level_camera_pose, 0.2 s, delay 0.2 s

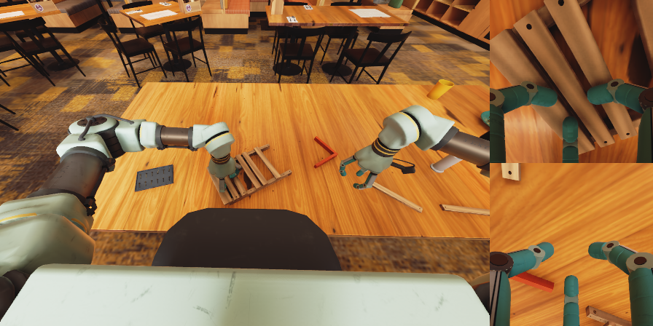R 387 502 301, 0 100 0, -88 0 -48, 45, tips 0 -31 147, 26 15 147, -26 15 147. L -77 559 319, -1 100 1, 88 0 48, 36, tips 0 28 133, 21 -13 132, -21 -14 132. Base. Camera 592, 0 81 59, 100 0 0
R597625325500600500412500452045t500500500i500500500m500500500 L481640330499600501588500548036t500500500i500500500m500500500 B500500500

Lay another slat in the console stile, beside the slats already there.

R597625325500600500412500452046i501500500 L481633330499600501588500548045t500503500i505498501m495499501
